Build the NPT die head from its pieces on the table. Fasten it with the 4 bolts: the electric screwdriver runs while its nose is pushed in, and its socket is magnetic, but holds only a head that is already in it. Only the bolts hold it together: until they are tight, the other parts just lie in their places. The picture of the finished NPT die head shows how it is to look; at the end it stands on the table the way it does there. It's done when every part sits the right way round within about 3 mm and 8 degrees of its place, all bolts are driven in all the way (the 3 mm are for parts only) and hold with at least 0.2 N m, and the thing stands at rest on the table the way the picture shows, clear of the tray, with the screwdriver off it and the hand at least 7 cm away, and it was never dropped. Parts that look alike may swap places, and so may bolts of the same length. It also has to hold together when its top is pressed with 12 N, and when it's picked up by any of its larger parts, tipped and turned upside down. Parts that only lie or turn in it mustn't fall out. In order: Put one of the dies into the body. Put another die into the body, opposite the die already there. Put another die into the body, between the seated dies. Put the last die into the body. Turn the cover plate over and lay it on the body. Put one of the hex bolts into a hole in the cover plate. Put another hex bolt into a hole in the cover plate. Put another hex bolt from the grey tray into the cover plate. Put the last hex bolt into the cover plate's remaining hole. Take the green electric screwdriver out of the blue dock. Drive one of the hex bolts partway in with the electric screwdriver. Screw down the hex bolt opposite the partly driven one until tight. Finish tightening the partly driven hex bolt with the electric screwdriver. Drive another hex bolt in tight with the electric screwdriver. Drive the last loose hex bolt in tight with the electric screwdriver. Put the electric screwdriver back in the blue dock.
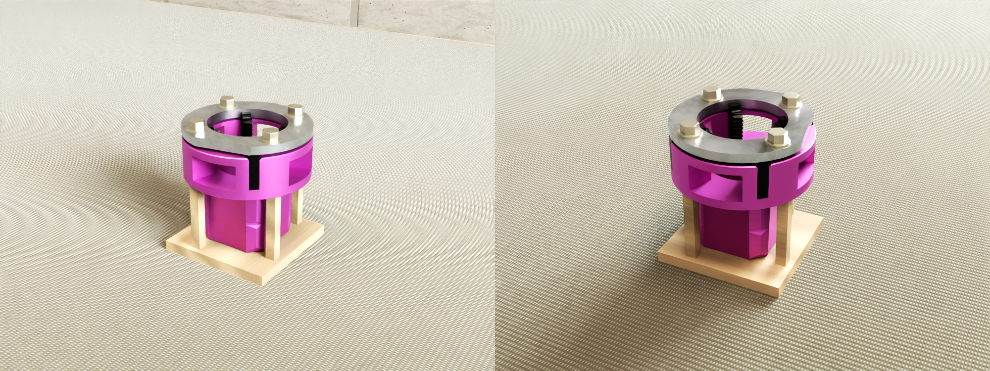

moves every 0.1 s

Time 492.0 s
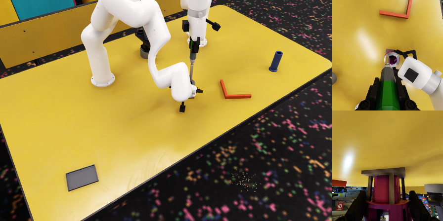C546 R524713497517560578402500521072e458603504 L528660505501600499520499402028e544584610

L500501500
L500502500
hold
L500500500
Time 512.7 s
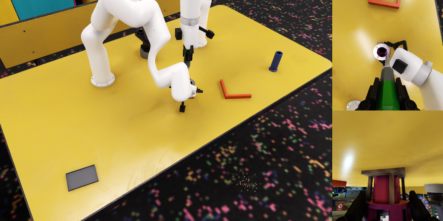C546 R524713497517560578402500521072e458603504 L521662492501600498520498402028e543587597

hold
L501510502
hold
hold
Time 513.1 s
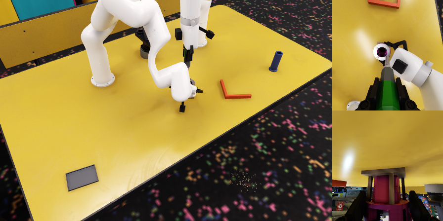C546 R524713497517560578402500521072e458603504 L521662492501600498520498402028e543587597

L501510502
hold
L500510502
hold
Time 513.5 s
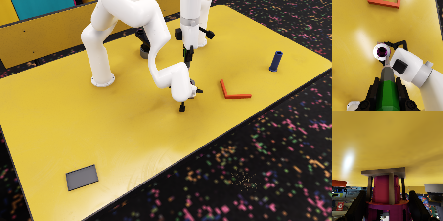C546 R524713497517560578402500521072e458603504 L521662492501600498520498402028e543587597

hold
L501510502
hold
L501510502
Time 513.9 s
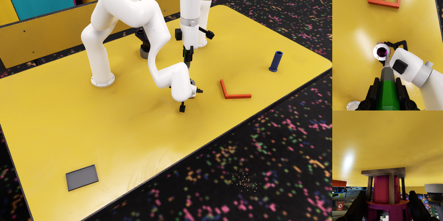C546 R524713497517560578402500521072e458603504 L521663492501600498520498402028e543587597

hold
L500510502
hold
hold
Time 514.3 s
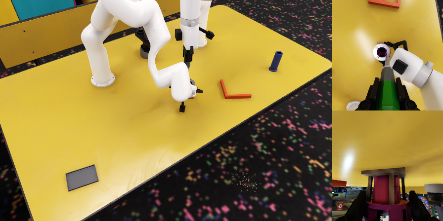C546 R524713497517560578402500521072e458603504 L521663492501600498520498402028e543587597

L501510502
hold
L501510502
hold
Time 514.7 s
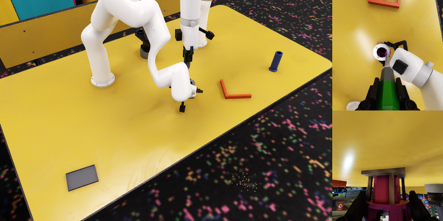C546 R524713497517560578402500521072e458603504 L521663492501600498520498402028e543587597

L500510502
hold
hold
L501510502
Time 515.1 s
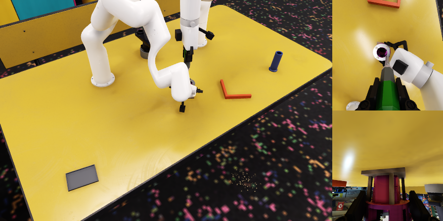C546 R524713497517560578402500521072e458603504 L521663492501600498520498402028e543587597

hold
hold
hold
hold
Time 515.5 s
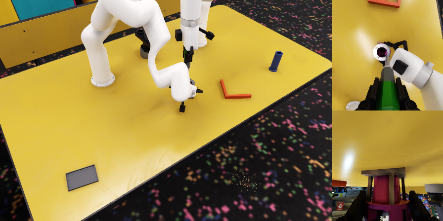C546 R524713497517560578402500521072e458603504 L521663492501600499521498402028e543587597

hold
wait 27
L500508502
L500504501
L500498500
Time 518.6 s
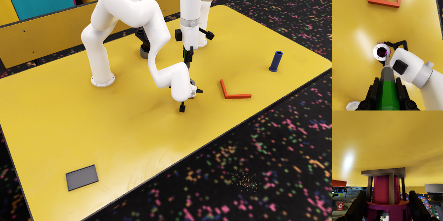C546 R524713497517560578402500521072e458603504 L521663492501600498520498402028e543587597

L500491499
L499489501
L497488508
L495493517
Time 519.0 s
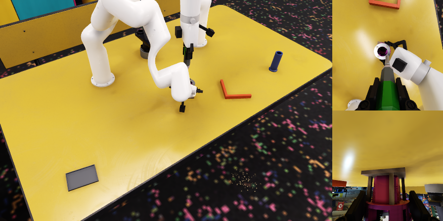C546 R524713497517560578402500521072e458603504 L520659493501600499521499402028e543586598

L494500524
L495501523
L496501515
L498503507
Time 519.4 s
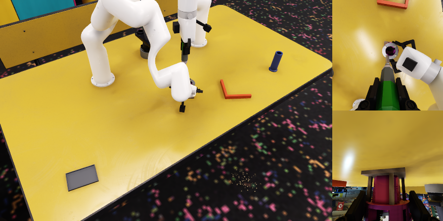C546 R524713497517560578402500521072e458603504 L518660501501600499520499402028e543584605

hold
L500500500
hold
hold
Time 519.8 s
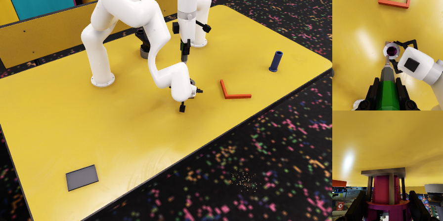C546 R524713497517560578402500521072e458603504 L518660502501600499520499402028e543584606

L500499500
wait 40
L500499500500495501500
L500499500500489501500
L501499500500485500500
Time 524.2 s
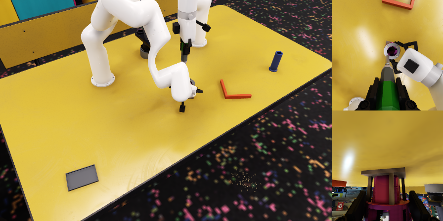C546 R524713497517560578402500521072e458603504 L518660502501600499530499405028e543584606

L500499500500485500500
L500499500500488500500
L500499500500494500500
hold
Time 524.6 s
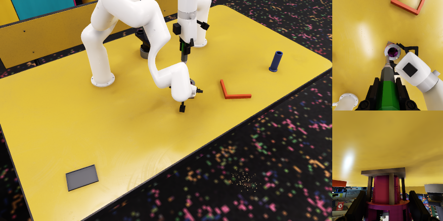C546 R524713497517560578402500521072e458603504 L518660502501600499543499410028e543584606

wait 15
L499500500
hold
L499501500
L500501500
L500502500
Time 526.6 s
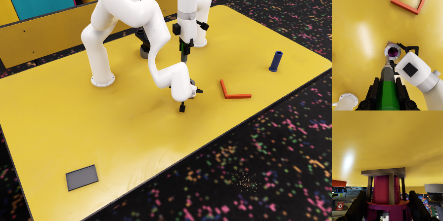C546 R524713497517560578402500521072e458603504 L518661502501600499543499410028e543584605

hold
L500501500
L500501500
hold
